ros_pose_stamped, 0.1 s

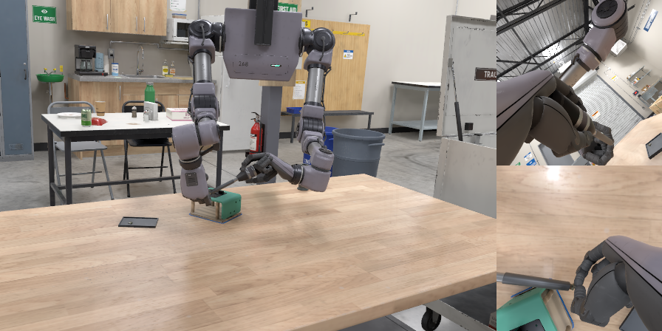R 506 -178 112, -80 21 -57, 59 9 -80, 0, tips 15 40 108, 21 51 110, 5 44 67, -12 42 59, -27 39 54. L 483 -56 177, 17 -89 -43, 9 44 -89, 25, tips 15 -28 124, 22 -68 125, 5 -68 125, -12 -43 56, -28 -40 51. Base. Camera 1977 -161 560, -97 7 -23, 6 100 6
right_pose: {position: {x: 0.5064, y: -0.1777, z: 0.1122}, orientation: {x: -0.633, y: -0.619, z: 0.238, w: 0.399}}
right_gripper: {position: 0.0000}
right_thumb: {thumb_x: 0.0154, thumb_y: 0.0400, thumb_z: 0.1082}
right_index: {index_x: 0.0212, index_y: 0.0513, index_z: 0.1095}
right_middle: {middle_x: 0.0050, middle_y: 0.0437, middle_z: 0.0668}
right_ring: {ring_x: -0.0116, ring_y: 0.0418, ring_z: 0.0592}
right_little: {little_x: -0.0275, little_y: 0.0391, little_z: 0.0536}
left_pose: {position: {x: 0.4829, y: -0.0560, z: 0.1773}, orientation: {x: -0.005, y: 0.844, z: -0.527, w: 0.097}}
left_gripper: {position: 0.0248}
left_thumb: {thumb_x: 0.0150, thumb_y: -0.0281, thumb_z: 0.1240}
left_index: {index_x: 0.0223, index_y: -0.0677, index_z: 0.1251}
left_middle: {middle_x: 0.0050, middle_y: -0.0680, middle_z: 0.1253}
left_ring: {ring_x: -0.0118, ring_y: -0.0428, ring_z: 0.0556}
left_little: {little_x: -0.0277, little_y: -0.0398, little_z: 0.0509}
base: {forward: 0.0000, left: 0.0000, turn_left: 0.000}

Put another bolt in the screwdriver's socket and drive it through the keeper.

right_pose: {position: {x: 0.5061, y: -0.1763, z: 0.1122}, orientation: {x: -0.633, y: -0.619, z: 0.238, w: 0.399}}
right_thumb: {thumb_x: 0.0168, thumb_y: 0.0432, thumb_z: 0.1070}
right_index: {index_x: 0.0212, index_y: 0.0474, index_z: 0.1067}
right_middle: {middle_x: 0.0050, middle_y: 0.0441, middle_z: 0.0664}
right_ring: {ring_x: -0.0117, ring_y: 0.0418, ring_z: 0.0586}
right_little: {little_x: -0.0277, little_y: 0.0390, little_z: 0.0529}
left_pose: {position: {x: 0.4831, y: -0.0561, z: 0.1778}, orientation: {x: -0.005, y: 0.844, z: -0.527, w: 0.097}}
left_gripper: {position: 0.0097}
left_thumb: {thumb_x: 0.0179, thumb_y: -0.0572, thumb_z: 0.1130}
left_index: {index_x: 0.0224, index_y: -0.0532, index_z: 0.1206}
left_middle: {middle_x: 0.0040, middle_y: -0.0542, middle_z: 0.1193}
left_ring: {ring_x: -0.0116, ring_y: -0.0422, ring_z: 0.0561}
left_little: {little_x: -0.0273, little_y: -0.0391, little_z: 0.0514}
